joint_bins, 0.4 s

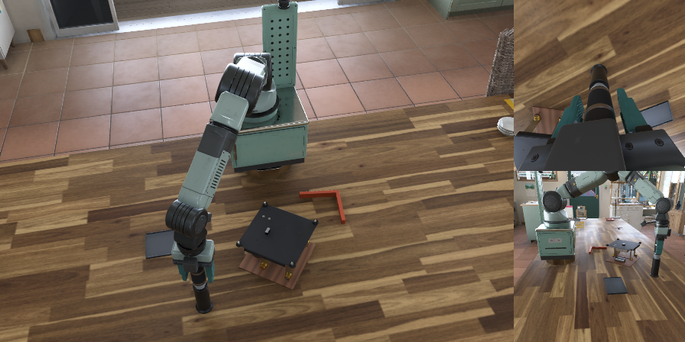R joints 12 58 -23 74 24 53 -22, 543 -276 152, 0 0 -100, -29 -96 0, 56. Camera 1272 -223 1213, -71 11 -70, 18 98 -3

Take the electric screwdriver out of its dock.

128 129 128 128 128 127 128 44
